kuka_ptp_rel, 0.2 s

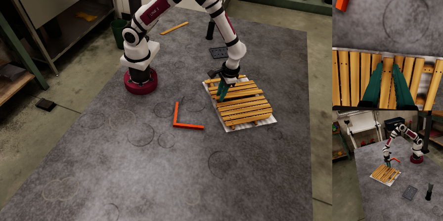R joints -2 39 103 -14 47 -44, 401 8 61, -4 -2 -100, -58 82 0, 21. Camera 403 -648 745, -23 56 -79, 93 38 0

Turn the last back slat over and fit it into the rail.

PTP_REL {A1 0.01, A2 0.28, A3 0.02, A4 0.09, A5 -0.36, A6 0.11}
GRIP(18.5)
